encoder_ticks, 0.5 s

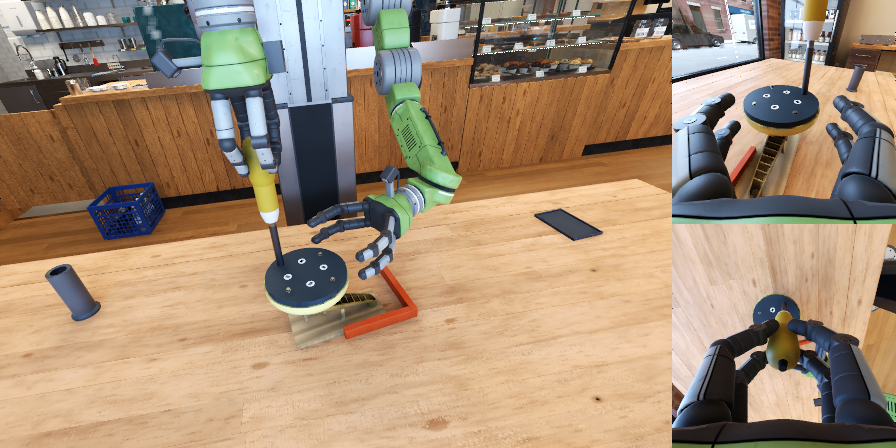R joints -10 7 79 19 49 -131 -114, 568 -106 293, 0 1 -100, -99 13 0, 8, tips 19 -12 145, 18 12 144, -18 11 144, -18 -12 144. L joints 2 2 19 42 119 -73 -8, 555 -10 133, 49 -86 -11, -87 -50 0, 110, tips 19 63 147, 18 -63 147, -18 -62 147, -18 62 147. Torso joints 822. Base. Camera 971 -53 437, -84 8 -53, 14 99 -7
1932,2125,2946,2261,2602,554,748,8,19,-12,145,18,12,144,-18,11,144,-18,-12,144,2068,2066,2263,2523,3398,1215,1957,110,19,63,147,18,-63,147,-18,-62,147,-18,62,147,822,0,0,2048

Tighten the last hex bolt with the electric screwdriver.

1933,2125,2941,2262,2600,559,745,0,17,1,139,25,-8,134,-10,-8,135,-11,10,132,2067,2062,2267,2528,3395,1217,1963,109,19,63,147,18,-63,147,-18,-63,147,-18,63,147,821,0,0,2048
